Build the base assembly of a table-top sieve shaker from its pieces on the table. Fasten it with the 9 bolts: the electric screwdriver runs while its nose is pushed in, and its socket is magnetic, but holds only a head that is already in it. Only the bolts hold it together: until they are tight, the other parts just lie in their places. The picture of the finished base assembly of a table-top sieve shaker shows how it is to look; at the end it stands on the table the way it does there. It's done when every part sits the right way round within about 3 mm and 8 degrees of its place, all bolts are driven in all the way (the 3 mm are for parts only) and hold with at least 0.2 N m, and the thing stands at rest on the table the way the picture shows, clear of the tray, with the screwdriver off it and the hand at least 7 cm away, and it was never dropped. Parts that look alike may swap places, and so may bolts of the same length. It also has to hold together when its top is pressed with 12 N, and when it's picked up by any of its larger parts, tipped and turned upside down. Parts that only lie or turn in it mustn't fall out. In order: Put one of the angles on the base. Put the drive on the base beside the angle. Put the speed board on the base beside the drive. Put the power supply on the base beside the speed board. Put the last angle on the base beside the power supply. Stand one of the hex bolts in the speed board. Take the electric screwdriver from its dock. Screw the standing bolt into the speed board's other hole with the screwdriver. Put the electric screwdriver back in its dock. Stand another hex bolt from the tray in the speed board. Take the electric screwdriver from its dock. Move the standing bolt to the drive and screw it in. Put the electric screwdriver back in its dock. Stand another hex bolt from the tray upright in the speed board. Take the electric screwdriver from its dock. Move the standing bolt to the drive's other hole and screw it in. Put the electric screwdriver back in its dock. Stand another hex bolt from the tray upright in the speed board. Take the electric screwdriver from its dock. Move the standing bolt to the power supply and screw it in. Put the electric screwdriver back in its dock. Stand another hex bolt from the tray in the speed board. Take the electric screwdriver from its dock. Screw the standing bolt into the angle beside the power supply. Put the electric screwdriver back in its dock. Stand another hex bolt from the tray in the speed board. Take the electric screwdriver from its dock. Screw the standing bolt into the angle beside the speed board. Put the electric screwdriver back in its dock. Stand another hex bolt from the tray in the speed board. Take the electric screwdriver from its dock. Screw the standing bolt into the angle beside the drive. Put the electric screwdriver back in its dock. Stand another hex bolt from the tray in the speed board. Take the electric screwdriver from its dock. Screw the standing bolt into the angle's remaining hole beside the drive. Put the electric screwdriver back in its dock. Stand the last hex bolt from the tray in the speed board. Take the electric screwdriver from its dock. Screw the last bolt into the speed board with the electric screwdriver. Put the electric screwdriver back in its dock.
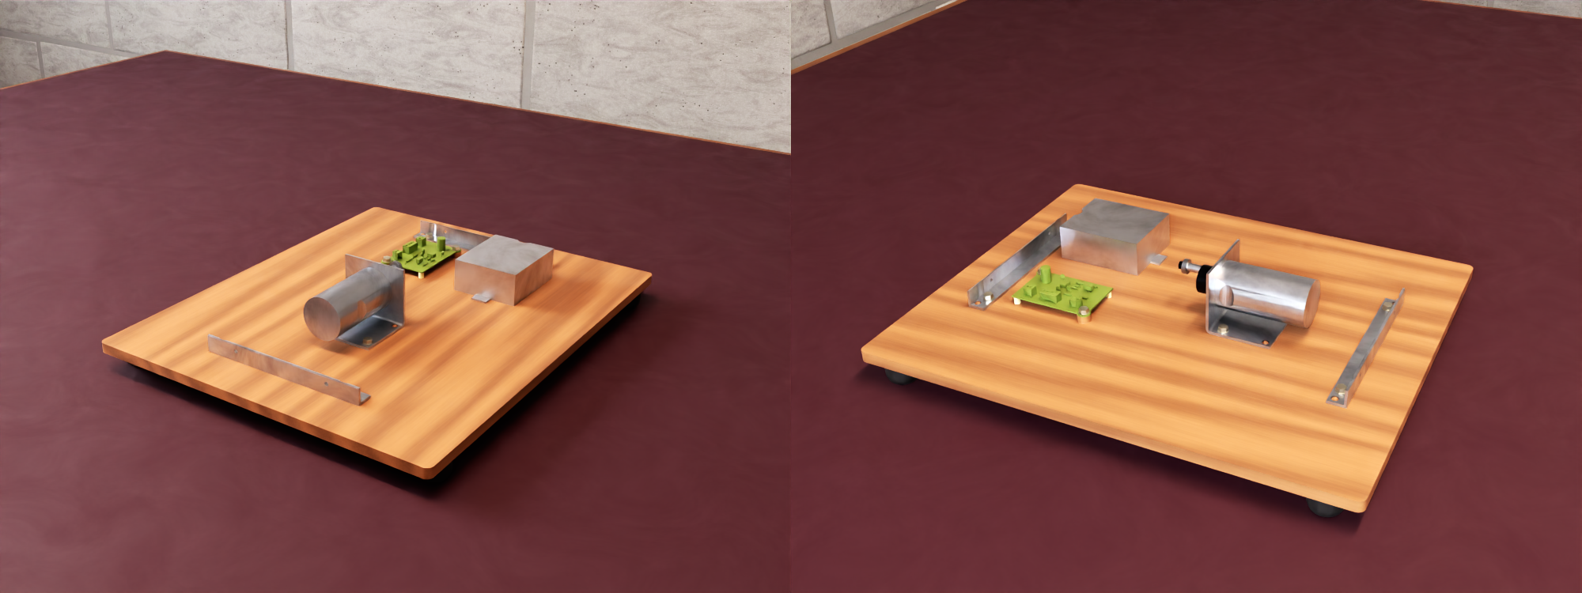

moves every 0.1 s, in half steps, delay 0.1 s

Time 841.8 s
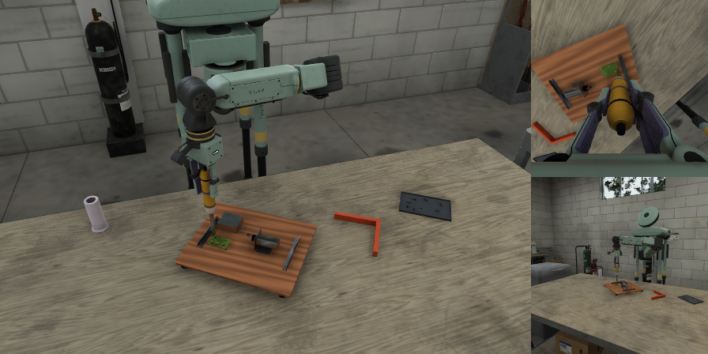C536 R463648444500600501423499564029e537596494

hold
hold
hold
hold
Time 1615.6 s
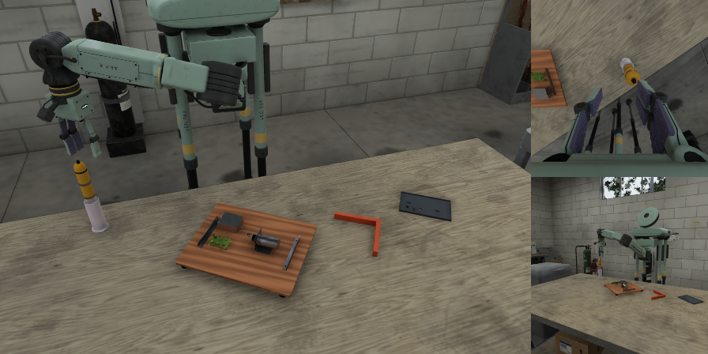C536 R390629462500600500406500535048e478588464

R601518507500484500464
R599518508502482499500
R604522510501482497500
R604522513502484499500
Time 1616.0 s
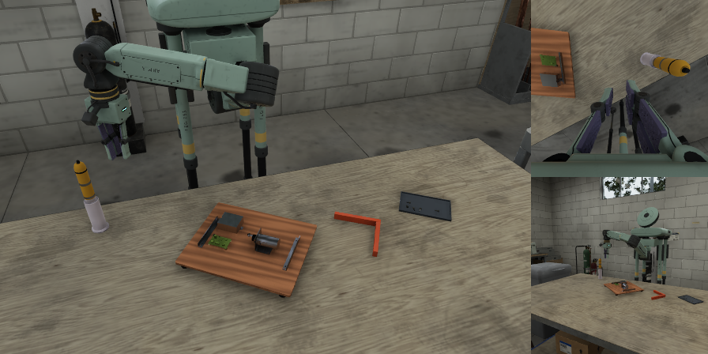C536 R413633463500600500403500522012e501591468

R604522513502484499500e598526539
R605522512502484499500
R606520509502482499500
R604518505502482499500
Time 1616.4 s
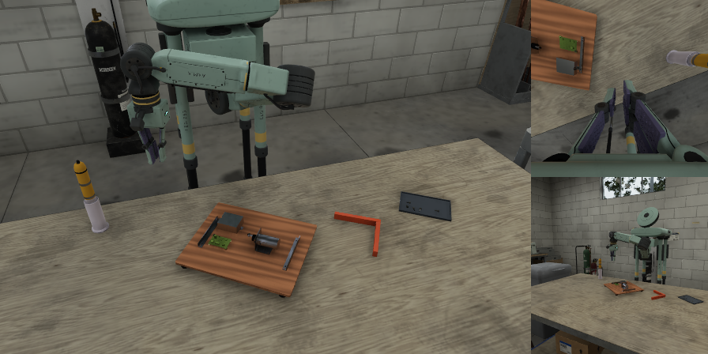C536 R435637465499600500401499510012e522597478

R606520504501484497500
R606520504501484497500e581514585
R606520504501482497500e575508596
R603518504502482499500
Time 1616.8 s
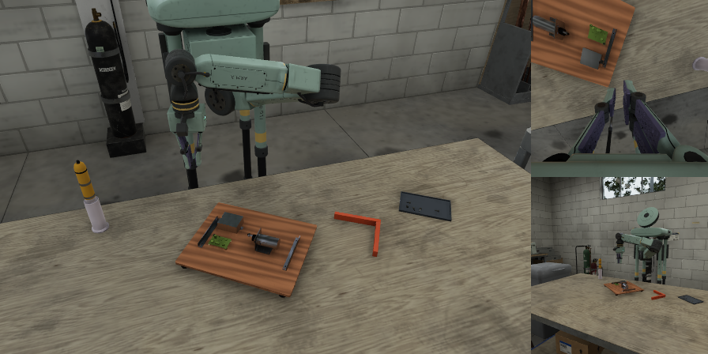C536 R458642466500600500400500497012e541601496

R599518504500484500500e554506600
R601518505499484498500e549500606
R604516510501484497500e540502606
R604518510502484499500e530498609
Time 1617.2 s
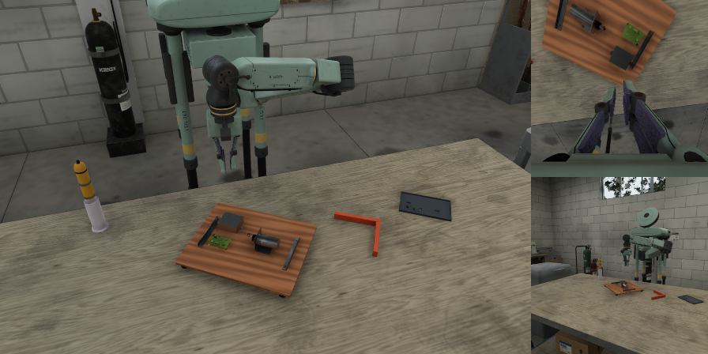C536 R483646467500600500401500483012e552603518

R606518509500482500500
R601514505499484498500
R600518506501484497500e508500583
R600520510501484497500e502490584
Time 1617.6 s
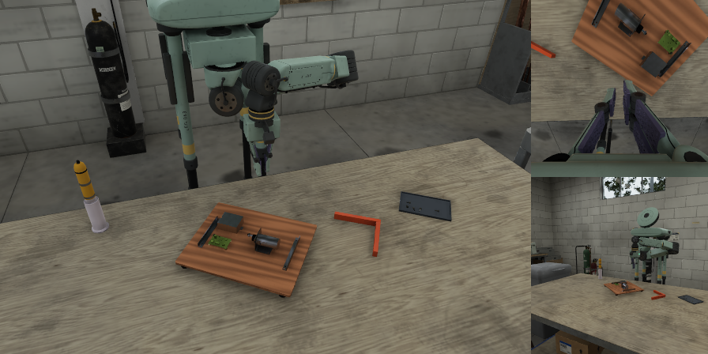C536 R502649468499600500404500473012e556606539

R602520513499482498500
R602520509500484500500
R603520508500484500500
R600520510499484498500e495508549
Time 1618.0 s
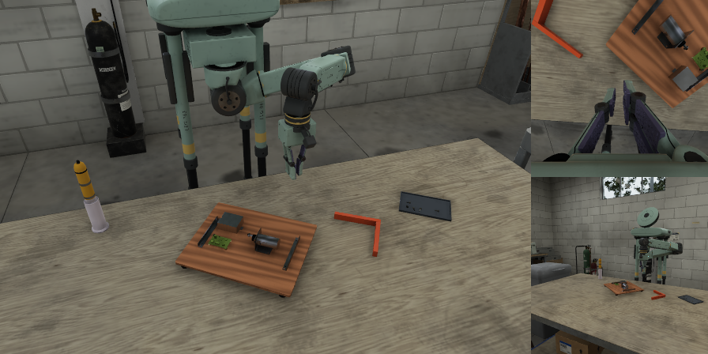C536 R528654470499600500409499459012e557609553

R602522509501484497500e490484543
R603520504501484497500
R606520504499482498500
R602522506499482498500
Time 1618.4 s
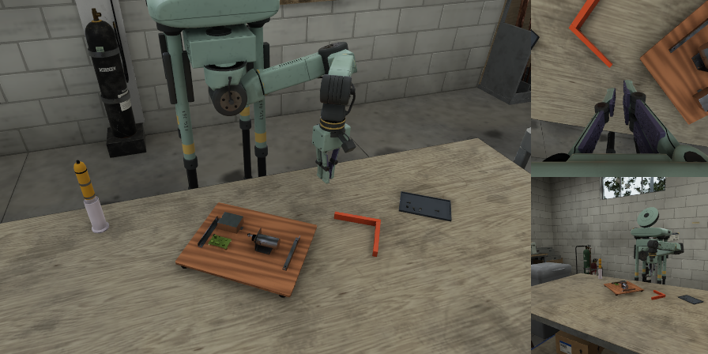C536 R548659471499600500414500449012e556609560

R598520507499484498500
R598520507499484498500
R600518506499484498500
R601516505499484498500
